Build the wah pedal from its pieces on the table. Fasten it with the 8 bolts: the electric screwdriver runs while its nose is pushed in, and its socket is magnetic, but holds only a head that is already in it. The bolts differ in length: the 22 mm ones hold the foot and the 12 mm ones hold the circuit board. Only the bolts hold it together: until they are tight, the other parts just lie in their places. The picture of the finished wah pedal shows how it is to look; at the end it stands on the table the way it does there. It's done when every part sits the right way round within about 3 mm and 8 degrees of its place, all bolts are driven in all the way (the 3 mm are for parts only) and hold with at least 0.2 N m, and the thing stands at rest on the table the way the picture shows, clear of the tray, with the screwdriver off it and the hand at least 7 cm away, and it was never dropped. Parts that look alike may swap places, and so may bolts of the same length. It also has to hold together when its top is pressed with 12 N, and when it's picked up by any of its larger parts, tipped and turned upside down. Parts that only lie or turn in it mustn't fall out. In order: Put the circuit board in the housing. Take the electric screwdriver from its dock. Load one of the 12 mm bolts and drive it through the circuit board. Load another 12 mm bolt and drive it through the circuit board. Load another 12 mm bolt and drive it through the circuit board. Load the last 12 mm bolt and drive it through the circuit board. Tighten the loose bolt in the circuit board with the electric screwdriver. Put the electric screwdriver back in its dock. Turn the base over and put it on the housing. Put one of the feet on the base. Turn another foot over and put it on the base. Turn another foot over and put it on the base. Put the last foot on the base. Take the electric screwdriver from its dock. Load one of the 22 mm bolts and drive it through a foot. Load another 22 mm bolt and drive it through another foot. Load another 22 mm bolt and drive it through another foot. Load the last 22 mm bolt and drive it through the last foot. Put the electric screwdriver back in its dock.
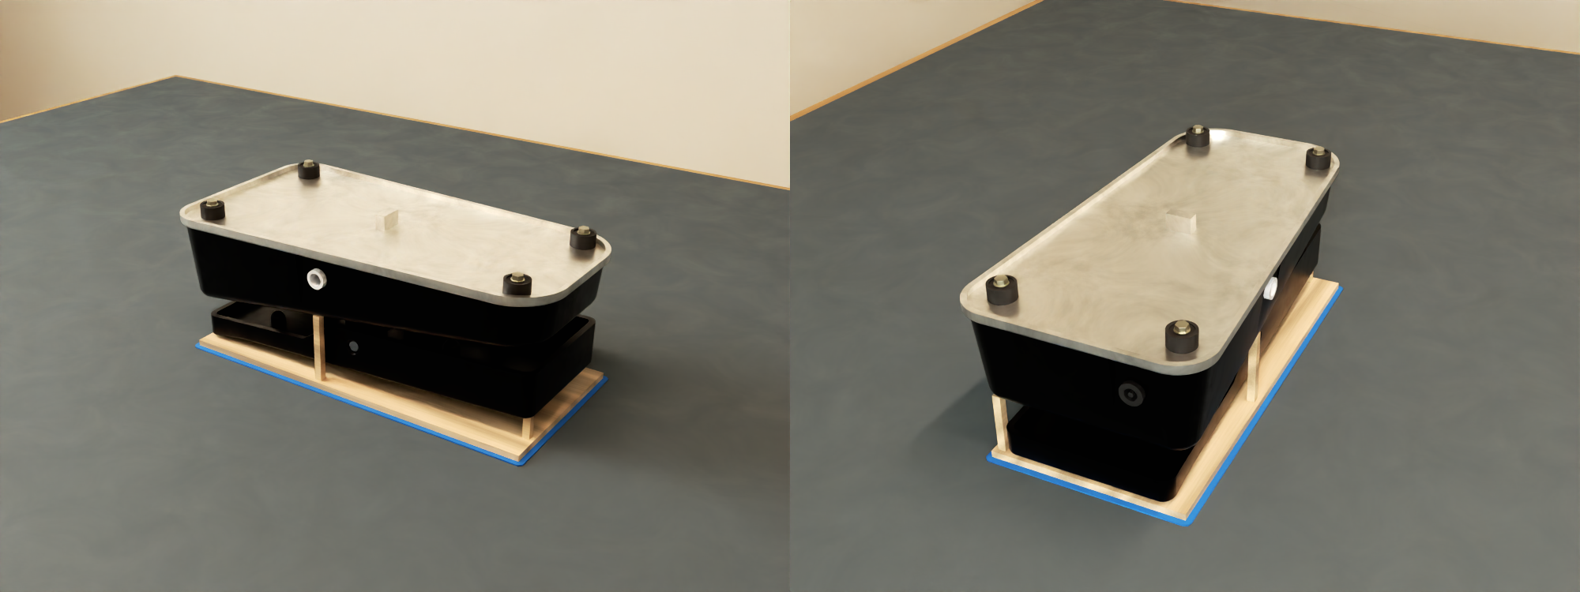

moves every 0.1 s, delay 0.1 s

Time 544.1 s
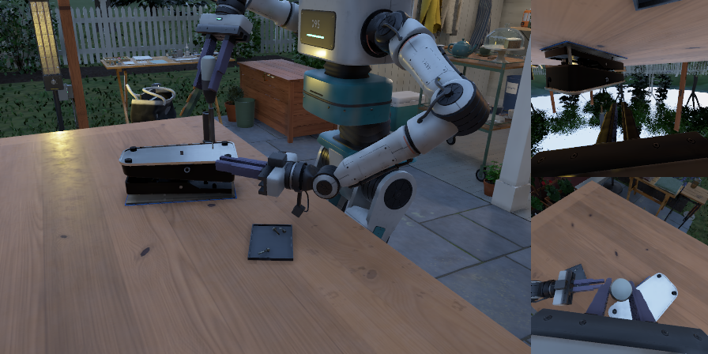C522 R465554514470586459419500559037e469499613 L472596499407497536464517408011e590551454

R503500552 L505500475521484495500
R504502554 L505501474522484496500
R505504551501500500500 L504502475523484496500
R505506545 L503503476523484496500
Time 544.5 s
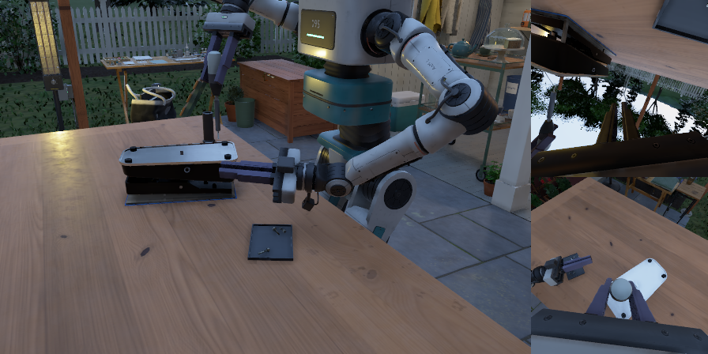C522 R466555536470586458420501559037e464498634 L474596488401496512487548413011e594551455

R504508537501499500500e501503535 L503503476523484497500
R503511529 L505503477523484498500
R503512520500499500500 L506503477523484498500
R502512511 L506504477523484498500
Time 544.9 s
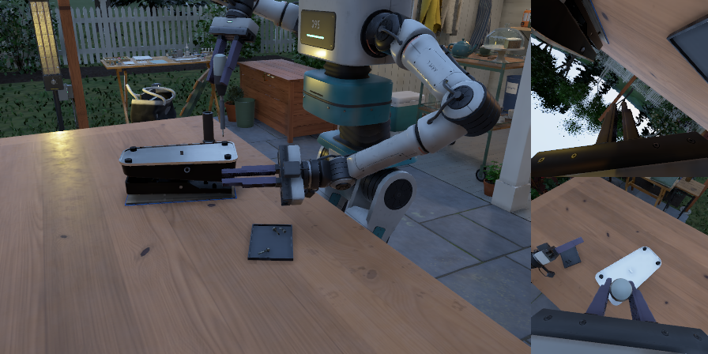C522 R468559551470586458419500558037e464500649 L476597477401501488509575435011e596552455

R502509505 L506505477523484498500
L507506478523485498500
R500500501 L508505479523485499500
L507506480523484499500
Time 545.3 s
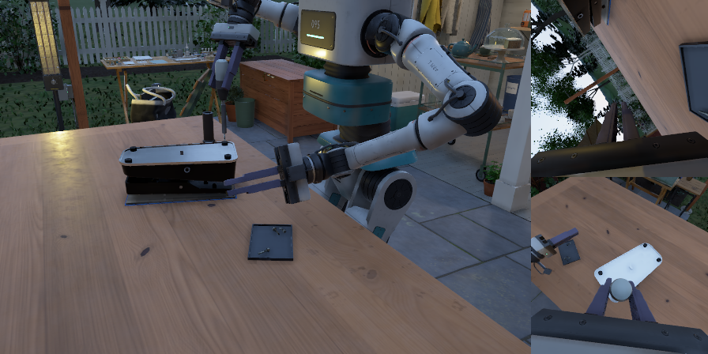C522 R468562553471586458419501558037e464502652 L479599468406512468523592468011e597552455

L507507481523484499500
L507507483523484500500
L507507485523484500500
L507508487523484499500
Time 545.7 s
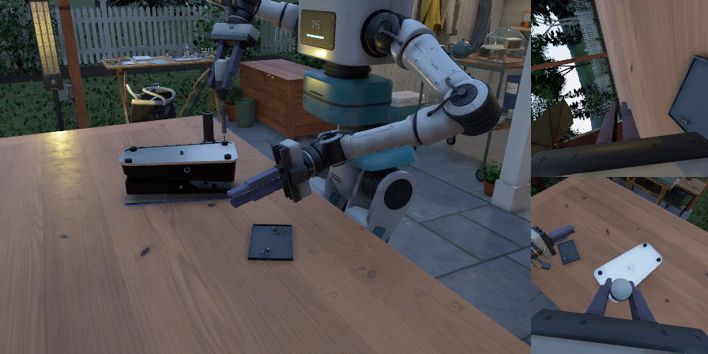C522 R468562553471586458419500558037e464502653 L482602460416527453527596508011e597552455

L507509487523484499500
L508511488523484499500
L509511490523484499500
L509510491522484499500
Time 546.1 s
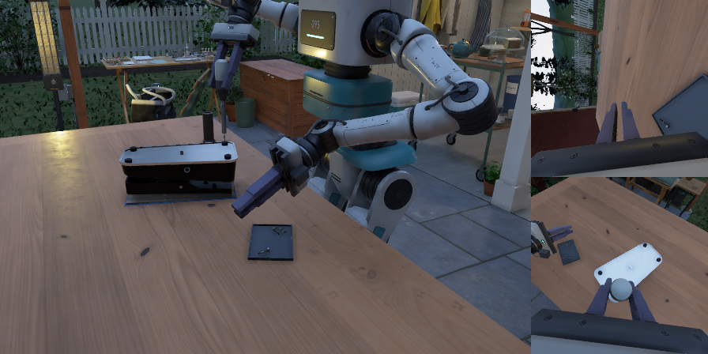C522 R468562553471586458419500558037e464502653 L485607454429546447521586547011e595551455

L509510492522483499500
L509511493522483498500
L509512496522483498500
L509512498522483498500
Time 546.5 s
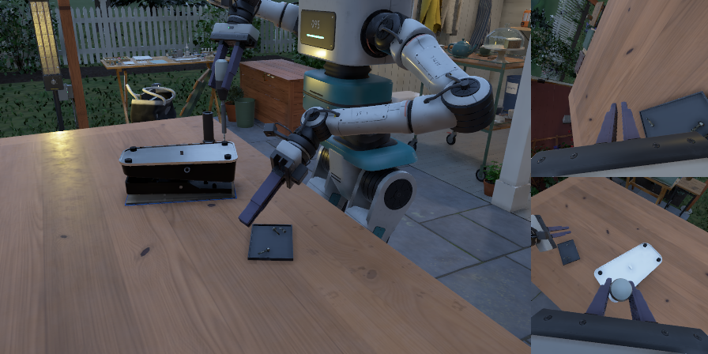C522 R468562553471586458419500558037e464502653 L489611451443565450507565576011e594550454

L509512499522483497500
L509513501522483496500e493497498
L509514503522483496500
L510514504521482496500
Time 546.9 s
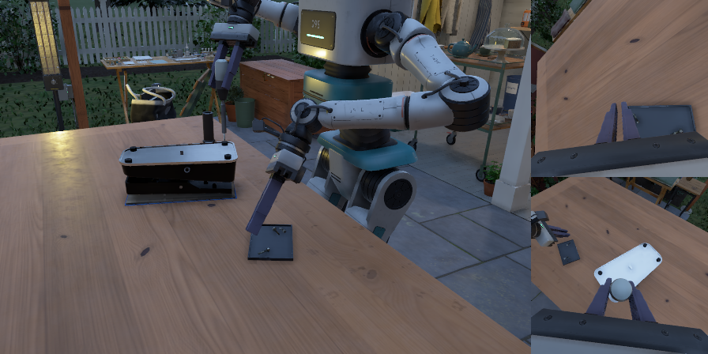C522 R468562553471586458419500558037e464502653 L493617451458582462487536592011e592549453

L510513506520483495500
L508511507519484495500
L506510507517485496500
L505511507515487496500
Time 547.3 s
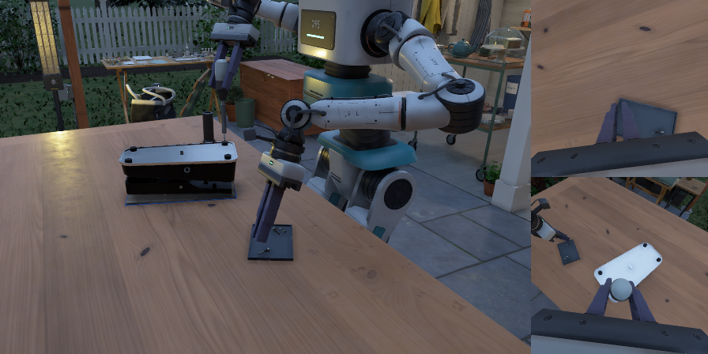C522 R468562553471586458419500558037e464502653 L497623454473594481462507592011e589551454

L504508505511491497500
hold
hold
L500500500
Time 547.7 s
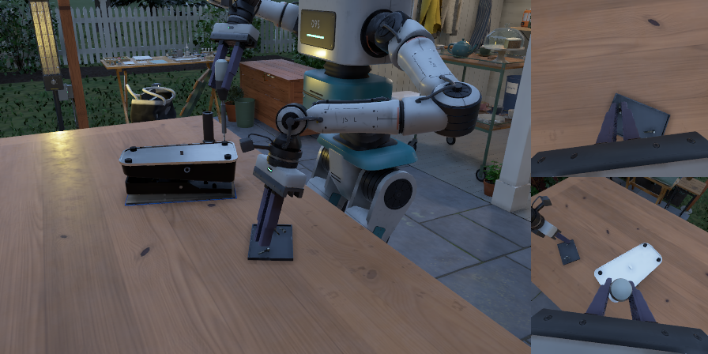C522 R468562553471586458419500558037e464502653 L498625456477597489455500589011e588552454

hold
hold
hold
hold
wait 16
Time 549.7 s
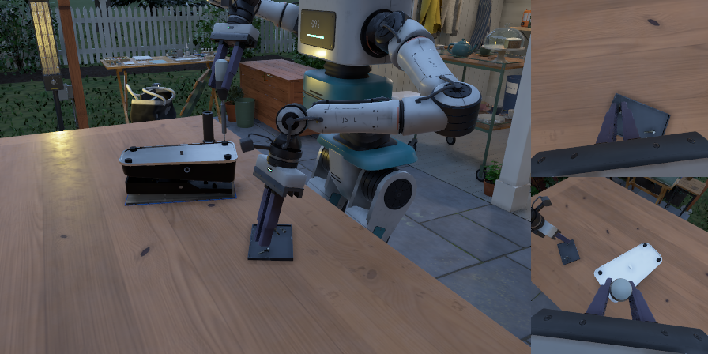C522 R468562553471586458419500558037e464502653 L498625456477597488455500589011e588552454

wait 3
R500500501
R500501502
R500502502
R500502501
R500503500
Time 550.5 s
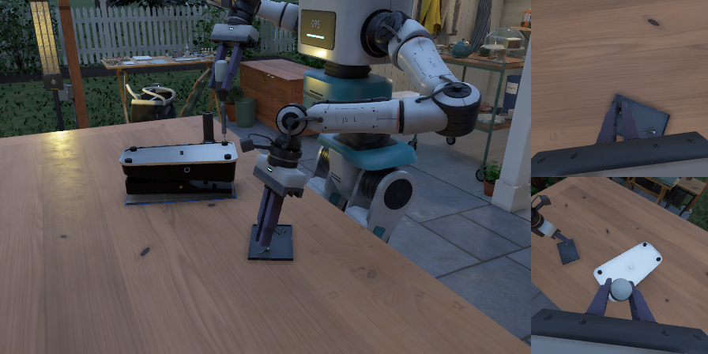C522 R468563554471586458419500558037e464503653 L498625456477597488455500589011e588552454

R501504500
R501505501
R501505501
hold
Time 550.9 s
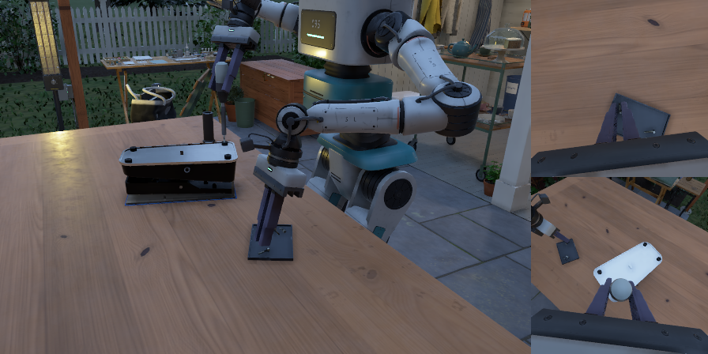C522 R468564554470586458419500558037e464503653 L498625456477597488455500589011e588552454

R500504500501500500500
hold
hold
hold
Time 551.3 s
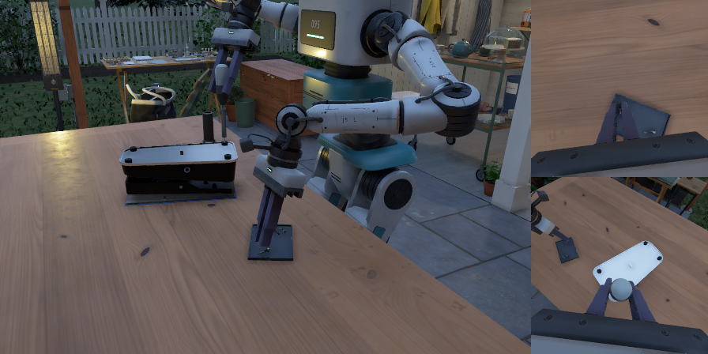C522 R468565554470586459418500558037e463504653 L498625456477597489455500589011e588552454

hold
R501500500
R502501500
R502502500
R500503500
R500504500
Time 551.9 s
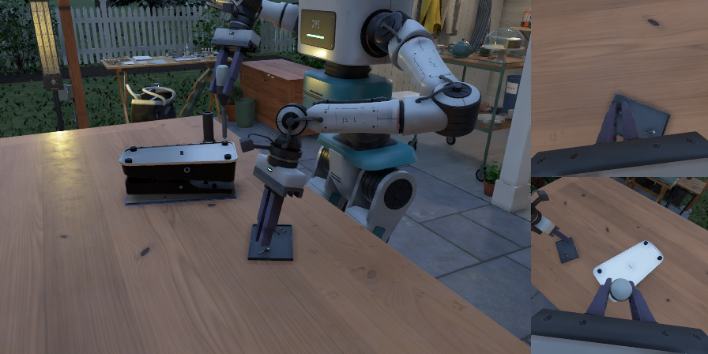C522 R469566553470586458419500558037e463504652 L498625456477597488455500589011e588552454

R500503500
R500502500
R500502500
hold
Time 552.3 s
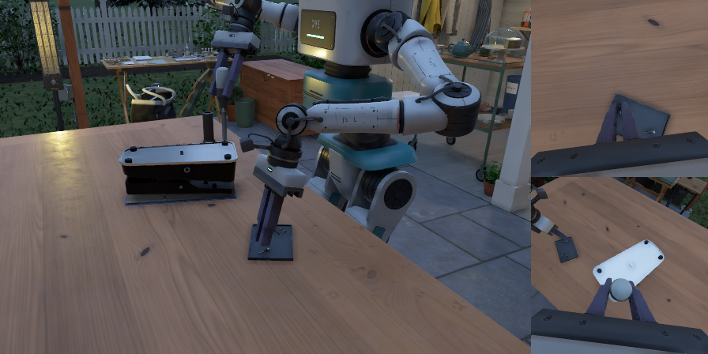C522 R469567553470586459418500558037e463505652 L498625456477597488455500589011e588552454

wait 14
L500501500
R500504500 L500504500
R500505500 L499507499
R500505500 L499509499
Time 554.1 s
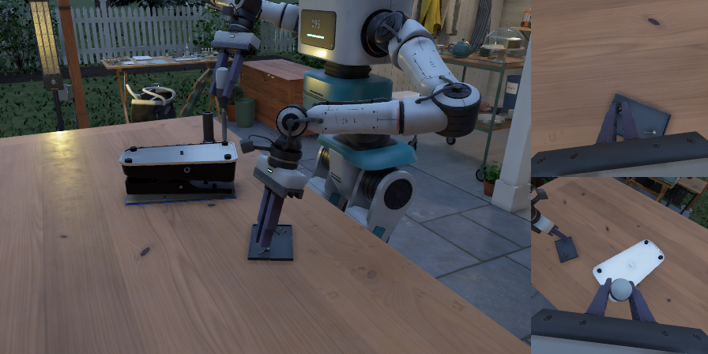C522 R469568553470586459419500558037e463505652 L498626456477597488455500589011e588552454

L500511499
L500510500
L499507500
L499503500
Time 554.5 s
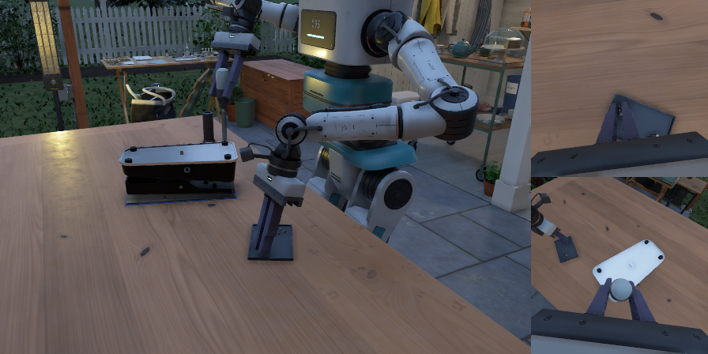C522 R469568553470586459418499558037e463505652 L498630455477597489455500589011e587554455

hold
L500500500500500500497
hold
hold
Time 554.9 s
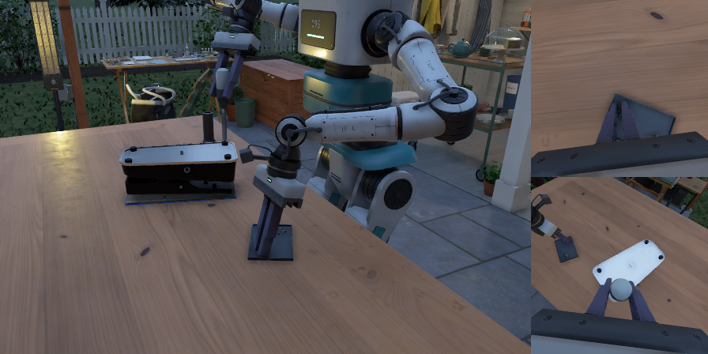C522 R469568553470586459418500558037e463505652 L497630455477597489455500589011e587555455

R499503501
hold
hold
R500503500
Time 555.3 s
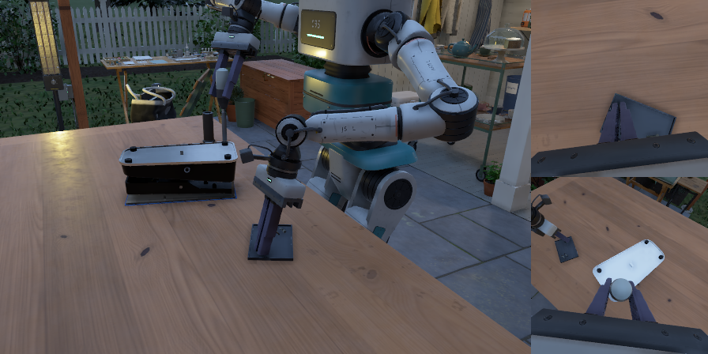C522 R469568554470586458418500558037e463505652 L497630455477597489455500589005e587554455

R500504500
hold
R499504500
hold
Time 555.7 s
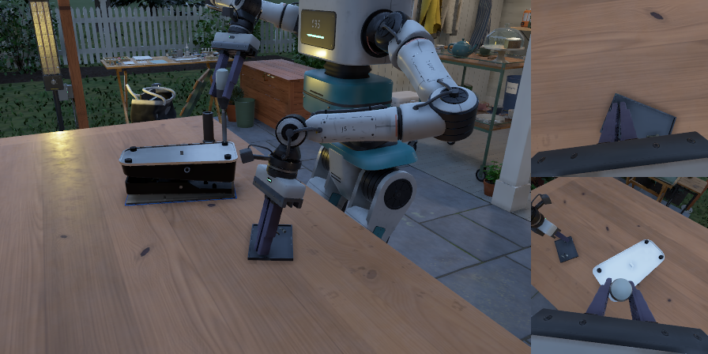C522 R469568553470586458418500558037e463505652 L497630455477597488455500589005e587554455

R499504500 L500500500501500498500
L501500501502500496500
R500504501 L502501501504500493500
L504502502506500489500
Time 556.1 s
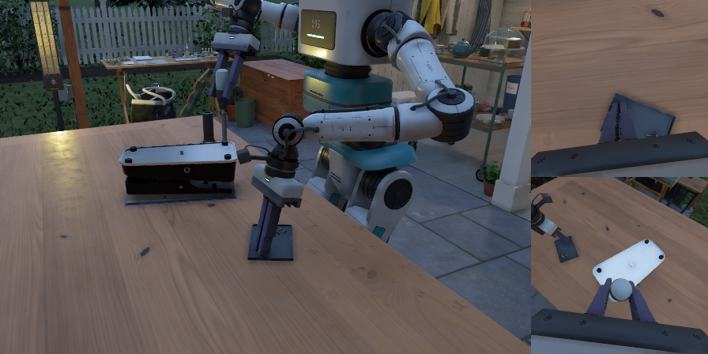C522 R469568553471586458418500558037e463505652 L498630455481598491455500589005e586555455

R500504500 L503502501506500488500
R500505500 L502502501506500489500
L501502501504500492500
L500502501502500495500
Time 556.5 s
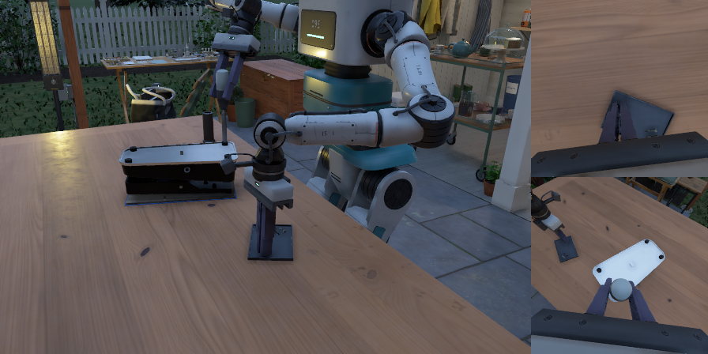C522 R469569553470586458418500558037e463506652 L499631456498600500455499589005e576559456

L500501500
hold
L500500499500500500495
hold
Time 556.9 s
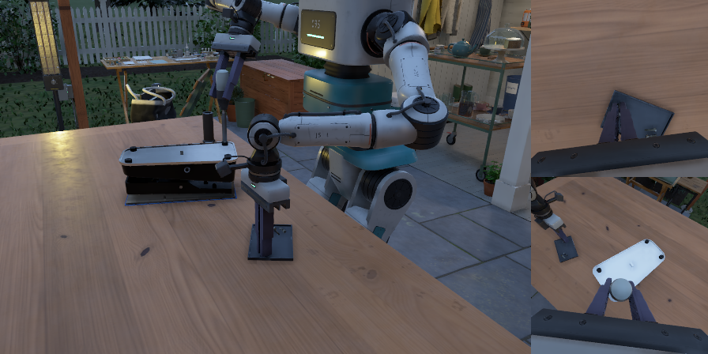C522 R469569553470586458418500558037e463506652 L499631456500600501455500589005e574559457

hold
hold
hold
hold
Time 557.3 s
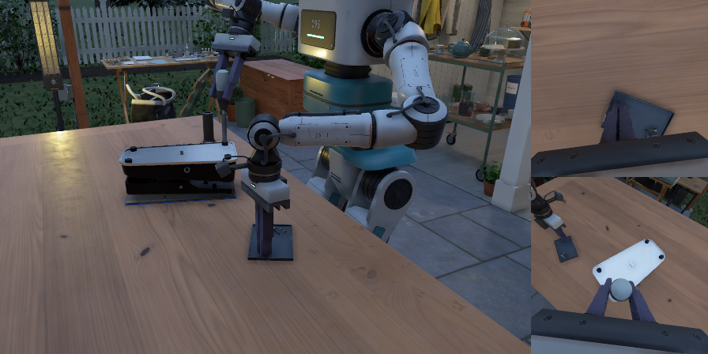C522 R469569553470586458418500558037e463506652 L499631456500600501455500589003e574559457

R499504500
hold
R499504500
hold
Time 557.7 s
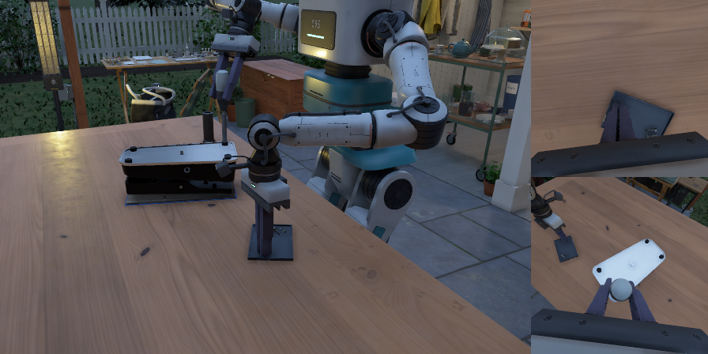C522 R469569553470586458418500558037e463506652 L499631456500600501455500589003e574559457

R500504500
L499499500
L499496501
L499491501
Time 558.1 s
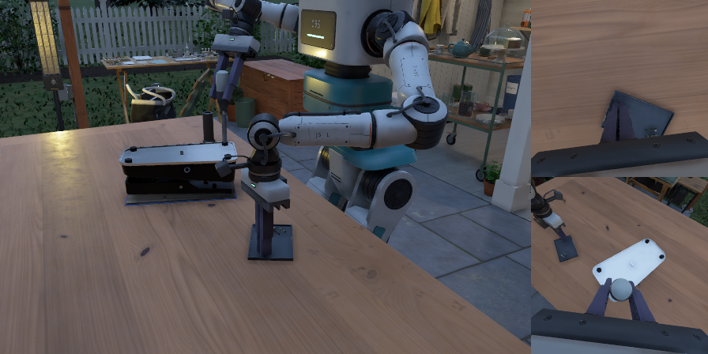C522 R469569553470586459418500558037e463506652 L499631456500600501455500589003e574559457

R499503500 L499487500
L500486500
L500488500
R499504500 L500493500
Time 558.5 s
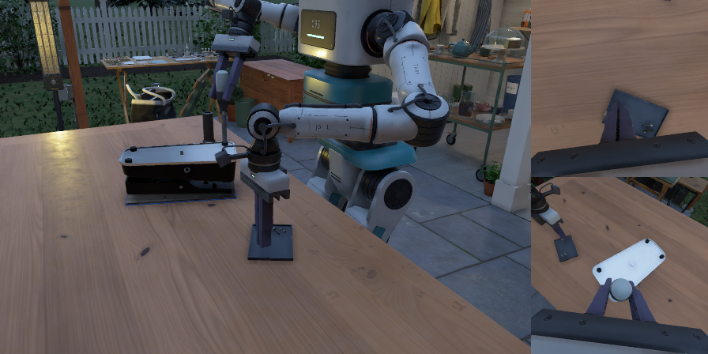C522 R469570553470586459418500558037e463506652 L499626456500600500455500589003e574558456

hold
R500504501
R500504501
hold
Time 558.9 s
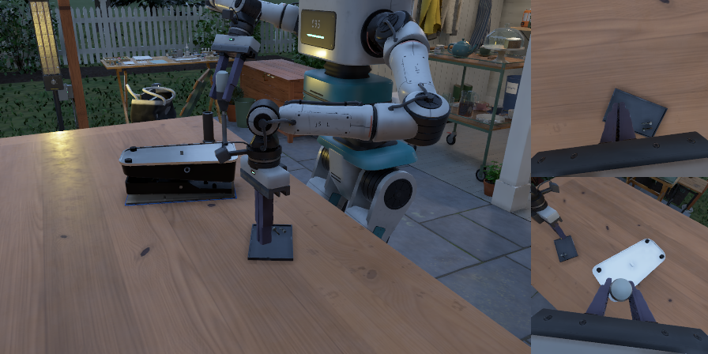C522 R469570553470586458418500558037e463506652 L499624456500600501455500589003e574557456

hold
hold
hold
hold
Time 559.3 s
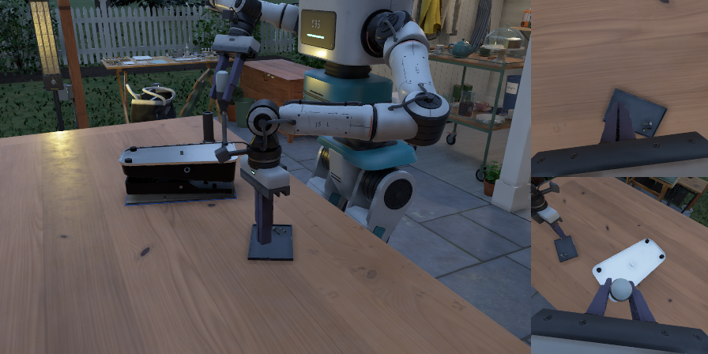C522 R469570553470586458418500558037e463506652 L499624456500600501455500589003e574557456

hold
hold
hold
hold
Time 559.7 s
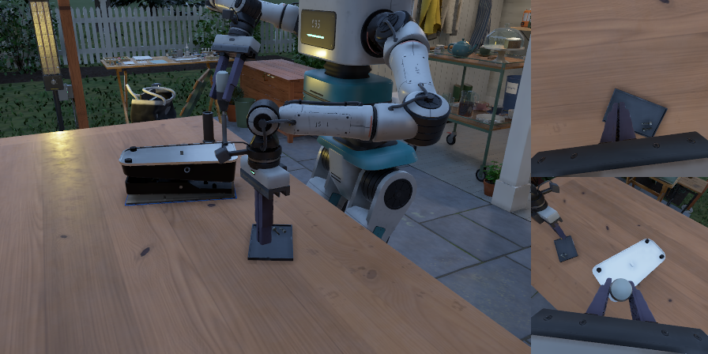C522 R469570554470586458418500558037e463506652 L499624456500600501455500589003e574557456

hold
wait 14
R499502500
R500500500
R500499501 L499498502502498500500
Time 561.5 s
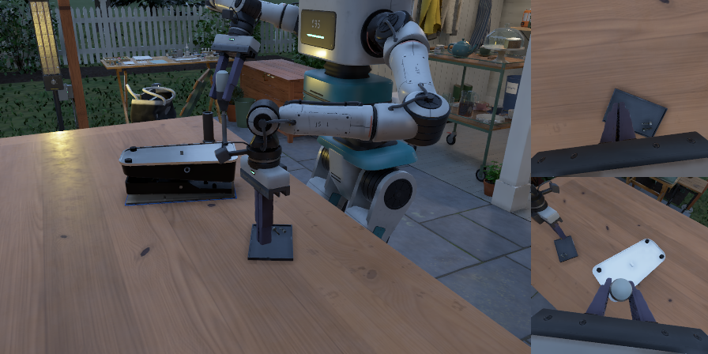C522 R469569553470586458418500558037e463506652 L499624456500600501455500589003e574557456

L498496507504495500500
R500501501 L496494513508492499500
R500499501 L494492517511489499500
R500496501 L489489524516485499500
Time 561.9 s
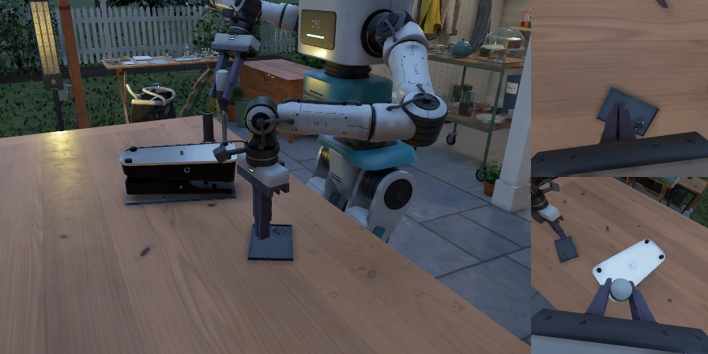C522 R469569554470586458418500558037e463506652 L498622460501600509447492584003e573557456

R501493500 L485486531519482498500
R500488498 L483484536522481497500
R499487495500501500500 L481483536524480497500
R498487488499501500500 L481482536525481496500
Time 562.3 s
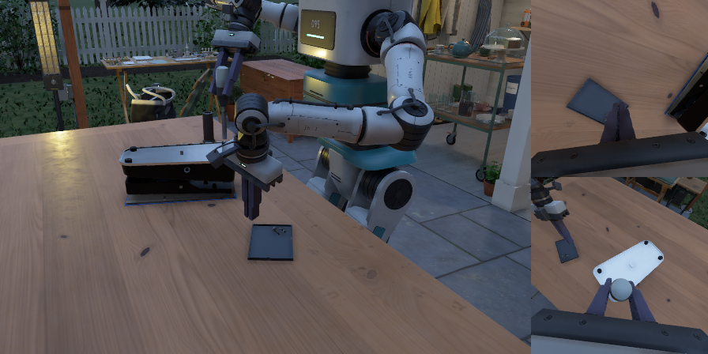C522 R469566553470586459419500558037e463505652 L491616474498592538426473562003e568560458

R498486480498502500500e501491484 L481482537526482496500
R498486472498502499500 L480484535526483495500e491510508
R498486466498502499500 L479485533527483494500
R495486459498502500500 L478484530527484493500
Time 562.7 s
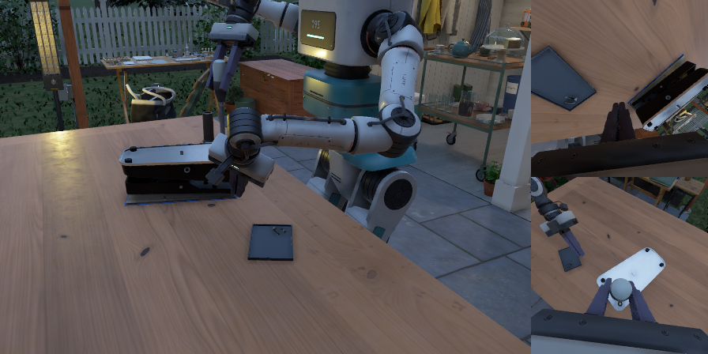C522 R467560541470585458421502561037e463500641 L481607491488568572410462521003e562566463

R494488455498501500500 L480484527527485492500
R495490453 L481484524526485491500
R496491453 L481485521526485490500
R497491455500499501500 L483486518525487490500
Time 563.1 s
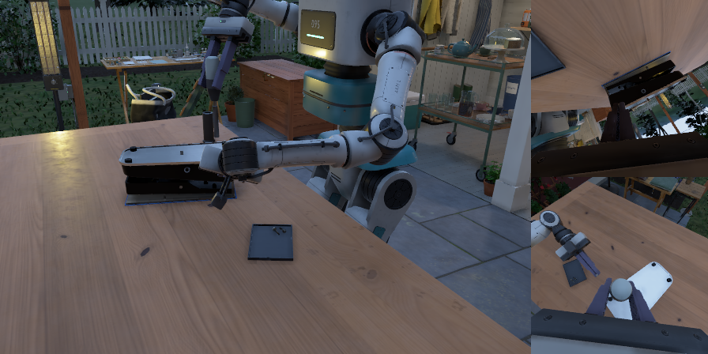C522 R465556524470585457421503561037e465499628 L474601501478542588405471490003e559571467

R497490458501498501500 L485488516523488490500
R498493463502497501500 L488489512520489491500
R499497468502497502500 L491490508518491492500
R499499480 L495494505511494495500
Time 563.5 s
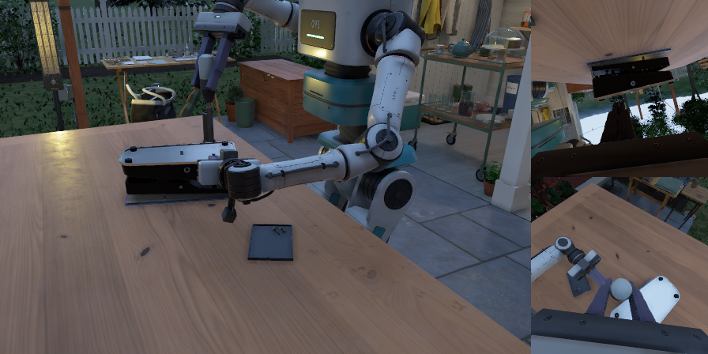C522 R464553506471586459419501559037e470499610 L468596507467515593406493467003e559577473

hold
R499499500
L500500500500500500500
hold
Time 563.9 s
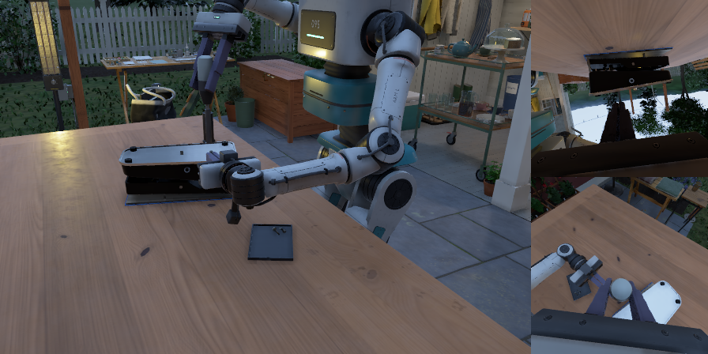C522 R464553503470586459419500558037e472500605 L467595508464510593407498464003e560580474

hold
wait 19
R501502501
R502505502
R503507502
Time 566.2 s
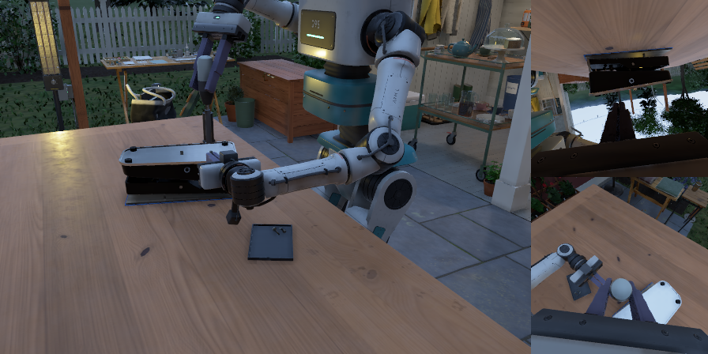C522 R464553503470586459419500558037e472500605 L467595508464510593407498464003e560580474

R504508501
R503507500
R502505501
R501504501
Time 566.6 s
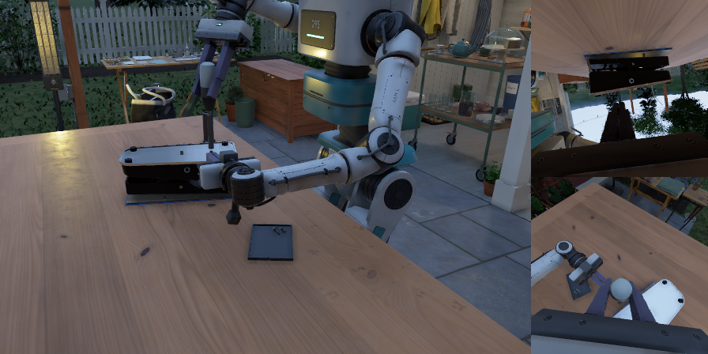C522 R465557503470586459419500558037e471501605 L467595508464510593407498464003e560580474

R500504501
R500505501
R500506501
R500506501
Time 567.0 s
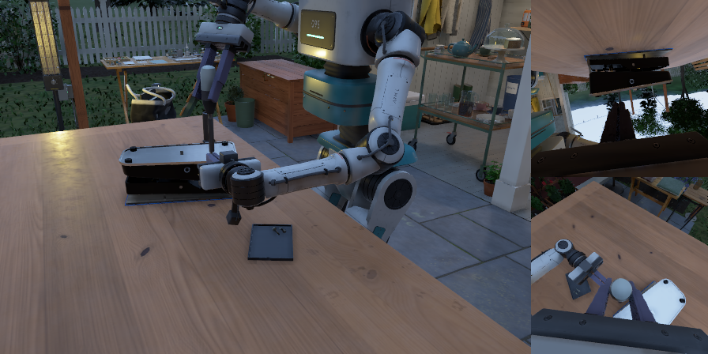C522 R465559503470586458419500558037e471502605 L467596508464511592407499463003e560580474

hold
R499503501
R499504501
hold
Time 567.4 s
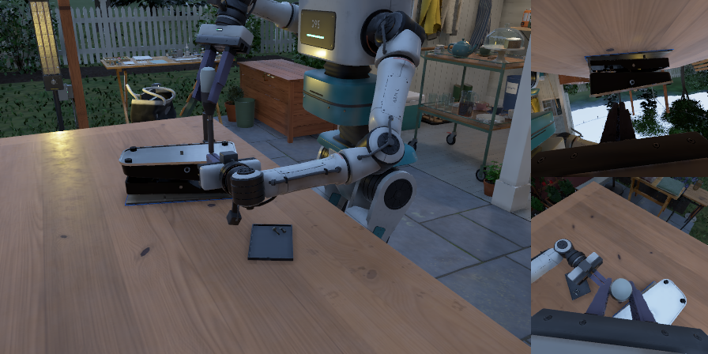C522 R465559503470586458419500558037e471503606 L467596508464511592407498464003e560580474

R501504501
R502504501501500500500
hold
R501504501 L500498500503500501500
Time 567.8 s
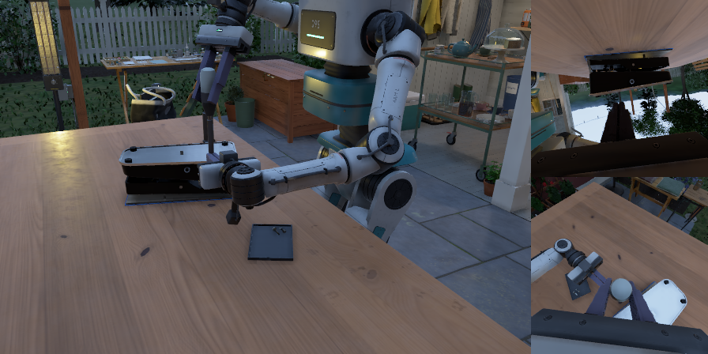C522 R465560503470586458419500558037e470503606 L467595508464511593407498464002e560579474

R500504501 L500498501506500502500
R500505501 L500498501508500502500
R501505501 L500498501508500502500
L500497501505500502500
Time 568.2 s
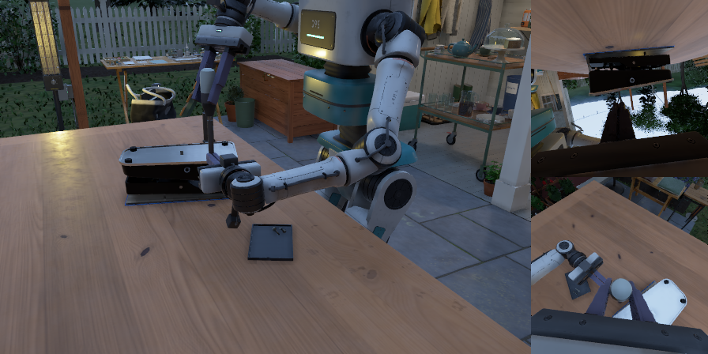C522 R465560503470586458419500558037e470503606 L467595508464504593407499464002e559581476

hold
hold
hold
R501500501
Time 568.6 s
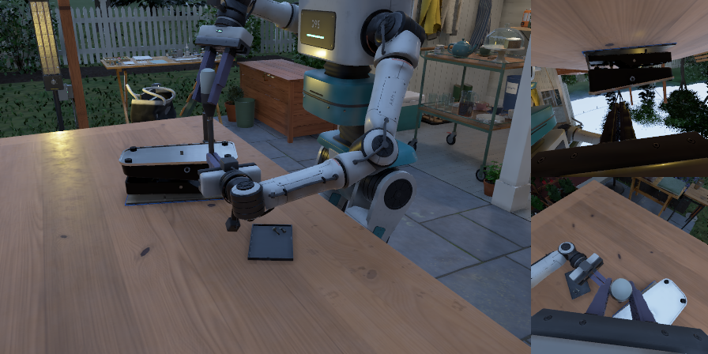C522 R465560504470586458419500558037e471503606 L467595508464500593407499464003e558581477

R501496501
R501497500
hold
hold
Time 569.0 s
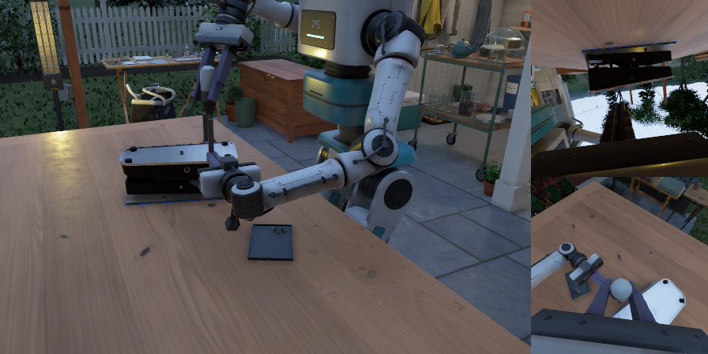C522 R465559504470586459419499558037e471502606 L467595508464500593407499464002e558581477

hold
hold
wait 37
L499500500500500500514
hold
